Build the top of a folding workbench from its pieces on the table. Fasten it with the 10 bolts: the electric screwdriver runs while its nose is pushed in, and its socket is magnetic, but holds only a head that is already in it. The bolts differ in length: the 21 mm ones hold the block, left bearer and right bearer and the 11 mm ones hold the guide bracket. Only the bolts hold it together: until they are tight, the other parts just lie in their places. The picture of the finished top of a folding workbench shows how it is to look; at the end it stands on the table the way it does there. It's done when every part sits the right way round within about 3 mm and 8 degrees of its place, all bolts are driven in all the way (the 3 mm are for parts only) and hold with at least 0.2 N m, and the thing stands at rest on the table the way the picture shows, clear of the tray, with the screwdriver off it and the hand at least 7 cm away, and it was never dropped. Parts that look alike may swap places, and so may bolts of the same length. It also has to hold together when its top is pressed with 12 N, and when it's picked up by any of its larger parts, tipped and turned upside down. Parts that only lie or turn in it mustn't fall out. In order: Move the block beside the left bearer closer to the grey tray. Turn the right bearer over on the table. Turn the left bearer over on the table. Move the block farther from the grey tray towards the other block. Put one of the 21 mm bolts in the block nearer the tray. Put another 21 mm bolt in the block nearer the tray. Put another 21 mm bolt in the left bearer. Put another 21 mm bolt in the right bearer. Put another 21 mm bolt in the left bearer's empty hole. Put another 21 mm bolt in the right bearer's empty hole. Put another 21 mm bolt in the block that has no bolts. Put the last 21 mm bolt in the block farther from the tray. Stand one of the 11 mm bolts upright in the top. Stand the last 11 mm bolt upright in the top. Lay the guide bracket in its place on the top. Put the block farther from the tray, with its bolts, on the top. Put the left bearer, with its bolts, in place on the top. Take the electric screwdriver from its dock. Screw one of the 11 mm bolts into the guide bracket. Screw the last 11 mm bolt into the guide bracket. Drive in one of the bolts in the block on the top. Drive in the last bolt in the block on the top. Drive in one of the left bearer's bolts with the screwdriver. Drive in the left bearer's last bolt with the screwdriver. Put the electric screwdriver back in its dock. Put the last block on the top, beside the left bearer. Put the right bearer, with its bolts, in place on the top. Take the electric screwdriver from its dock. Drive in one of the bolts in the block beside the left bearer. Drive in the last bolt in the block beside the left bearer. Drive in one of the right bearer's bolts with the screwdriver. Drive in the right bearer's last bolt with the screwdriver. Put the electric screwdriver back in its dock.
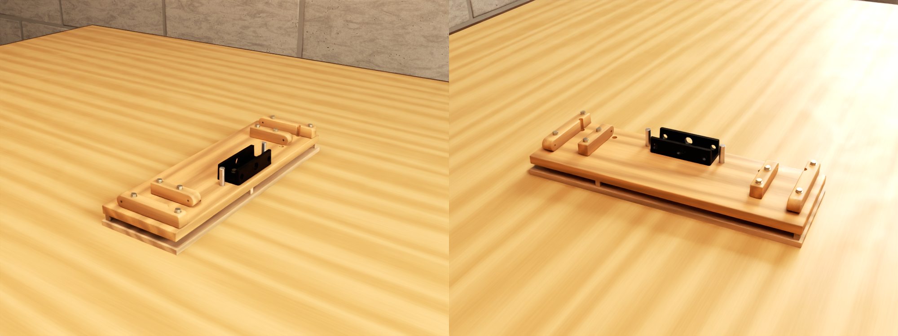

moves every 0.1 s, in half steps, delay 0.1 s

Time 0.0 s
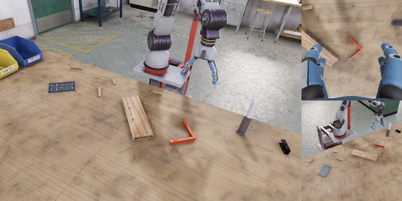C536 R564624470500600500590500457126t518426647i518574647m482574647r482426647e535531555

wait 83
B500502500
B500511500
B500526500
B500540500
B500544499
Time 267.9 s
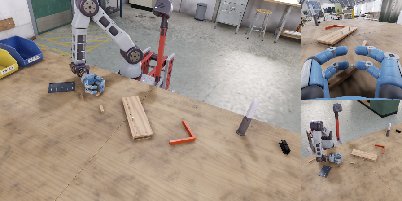C536 R440684514564512424423500436013t518485631i518514631m482514631r482486631e418584572

R500480500
R500474500
R502474499
R500480497
hold
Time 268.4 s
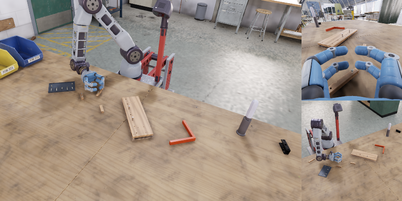C536 R440679514564512424423500436013t518485631i518514631m482514631r482486631e422580574

hold
hold
hold
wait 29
R498500501501498502500t500502500i500498500m500498500r500502500
R496498501502492503500t500504499i500497499m500497499r500503499
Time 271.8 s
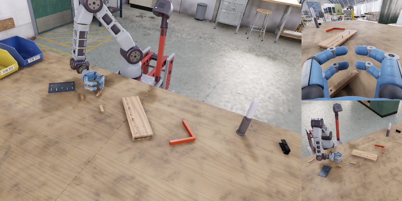C536 R440678514564512424423500436013t518485631i518514631m482514631r482486631e423579575

R487498500505482506500t500506497i500494497m500494497r500506497
R476498501512468511500t500501500i500499500m500499500r500501500
R467498503515458516500i500501501
R464496503515450522500
R461496503514444524500
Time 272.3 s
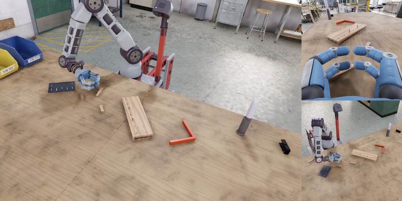C536 R434677515579525444442500418007t518488630i518511630m482512630r482488630e425579574

R458494502513440526500t500499500
R457494504508440527500
R458496505505440529500
R461498505502440529500
R462498507500442528500
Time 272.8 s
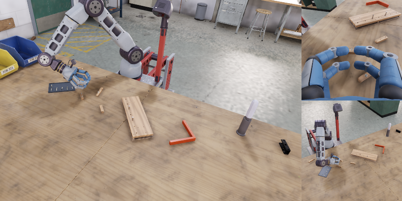C536 R424677518587550493493500400009t518487631i518512631m482512630r482488630e425582565

R462496510497442528500
R462498513495440529500
R462502513492440529500
R460504514488440527500
R457508514486440527500
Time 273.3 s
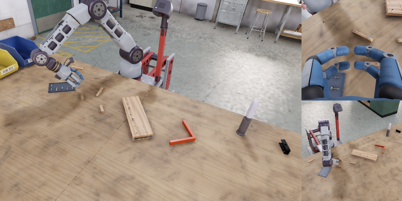C536 R412677522563571532545501410009t518487631i518512631m482512630r482488630e430583558

R456510512483440524500
R456512512482440522500
R457514514479440522500
R454514513478440520500
R453514514475438517500
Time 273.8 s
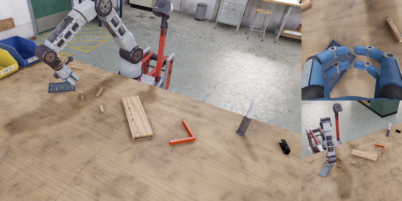C536 R399681526525587543584502446009t518487631i518512631m482512630r482488630e437579559

R452512513473438514500
R453512514473442511500
R454516513473446508500
R462518510478456505500
R472516507484468502500
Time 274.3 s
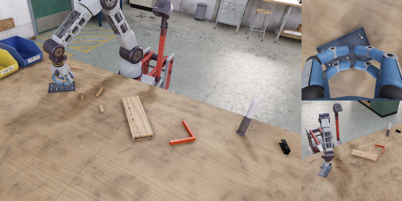C536 R386685529497596527600504495009t518487631i518512631m482512630r482488630e443572567

R485514504491480502500
R494510502496490501500
hold
hold
hold
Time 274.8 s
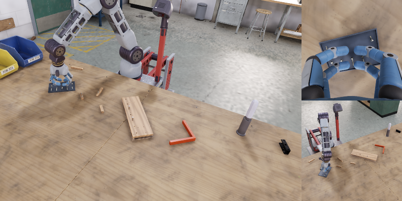C536 R383688529493598521600505508009t518487631i518512631m482512630r482488630e442571570

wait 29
R500504497
R501508494500498500500
R501512494500494500500
R500516497500494500500
R500516497500496500500
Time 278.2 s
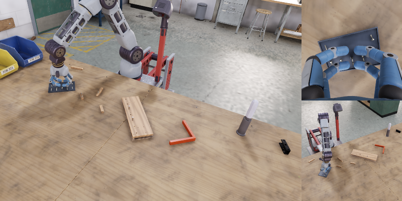C536 R383689529493598520599505509009t518487631i518512631m482512630r482488630e442572569

R500512497
R500506500
hold
hold
hold
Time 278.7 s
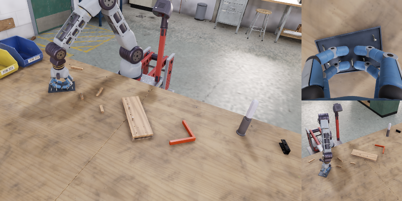C536 R383692528493598520599505511009t518487631i518512631m482512630r482488630e441573568

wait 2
R500502500
R500508500e501512502
R500512500
R500508500
hold
R500502500
hold
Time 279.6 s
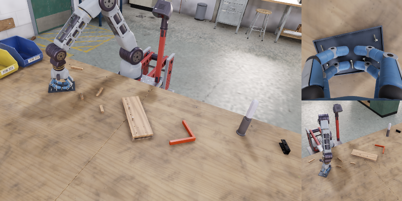C536 R383693528493598520599505511009t518487631i518512631m482512630r482488630e441574568

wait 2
Rm500501501
Rt500504500i500497500m500498500r500503500
Rt500505500i500495500m500496500r500505500
Rt500505500i500495500m500495500
Rt500504500i500495500m500496500r500505500
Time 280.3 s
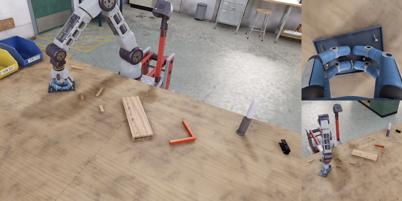C536 R383693528493598520599505511002t518491631i518509631m482510630r482491630e441574568

Rt500504500i500496500m500496500r500504500
Rt500500499i500498498m500499499r500502499
Rt500502497i500495496m500496497r500504497
Rt500502497i500494496m500495497r500505496
Rt500504498i500494497m500494497r500506497
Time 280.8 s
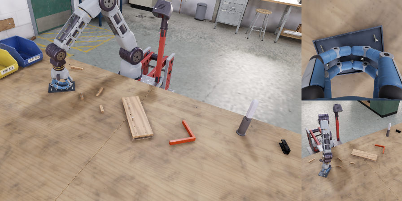C536 R383693528493598520599505511000t518493630i518506630m482507630r482494630e441574568

Rt500504498i500493497m500493497r500507496
Ri500493496m500492496r500508496
hold
Ri500493496r500508495
R500492500
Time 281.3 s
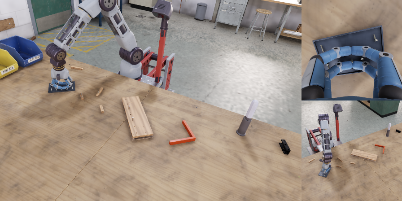C536 R383693528493598520599505511000t518494630i518505630m482507630r482494630e441574568

R500478500e501482502
R500468500e500468500
R500470500e499466498
R500484500
hold
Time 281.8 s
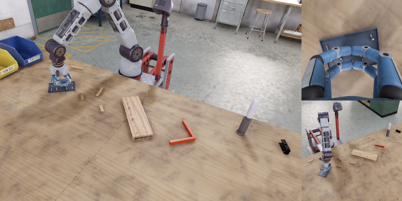C536 R383687528493598520599505511000t518494630i518505630m482507630r482494630e441569568

hold
hold
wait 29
R500498500
R501494504503500500500
R503486513507502499500
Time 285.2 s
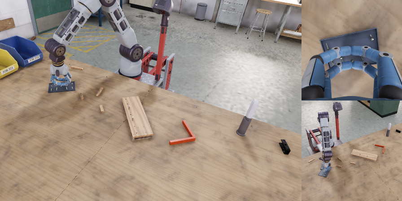C536 R383687528493598520599505511000t518494630i518505630m482507630r482494630e442568568

R505478526516502500500
R509472544526504500500
R513468561537504501500
R514466573544506501500
R515466577547506501500
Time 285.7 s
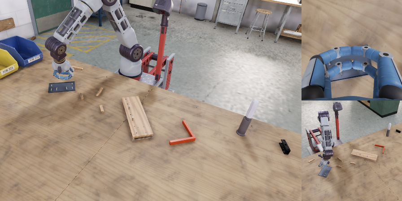C536 R386679542494589545600503509000t518494630i518505630m482507630r482494630e444568569

R514470578550506501500
R514476578551506500500
R512482580551506500500
R515490580552504502500
R516498579552504502500
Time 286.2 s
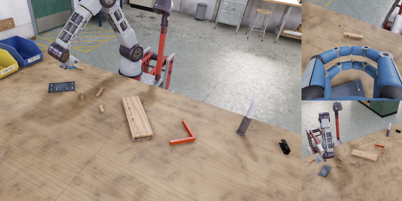C536 R389672562496565576600501505000t518494630i518505630m482507630r482494630e442569566

R516504579552504502500
R516508579551506500500
R513514574548506500500
R508518565541504501500
R506522549531502501500
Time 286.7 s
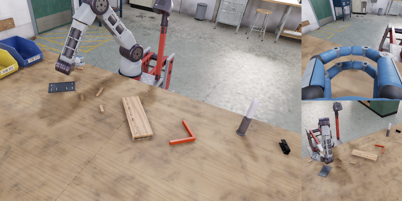C536 R394673582500526597600500500000t518494630i518505630m482507630r482494630e433577559

R506524533523502500500
R504522518
R503516508
R501508502500500500500
hold
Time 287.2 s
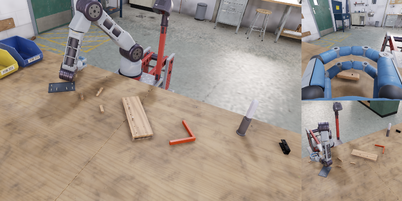C536 R395678589501512599600500499000t518494630i518505630m482507630r482494630e425585554

hold
hold
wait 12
R500504500
R500508500
R499512498
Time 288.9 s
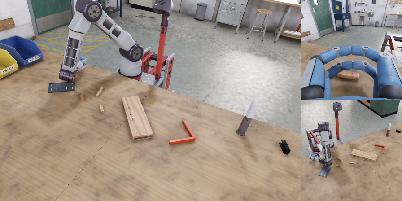C536 R395678589501512599600500499000t518494630i518505630m482507630r482494630e424585554

R499516498
R499518498
R500514500
R500506500
R500502500
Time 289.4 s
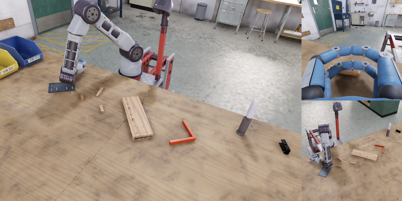C536 R394682588501512599600500499000t518494630i518505630m482507630r482494630e422588552

hold
hold
hold
hold
hold
hold
hold
hold
hold
hold
hold
hold
hold
R500502497
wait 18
R502502499503500500500
hold
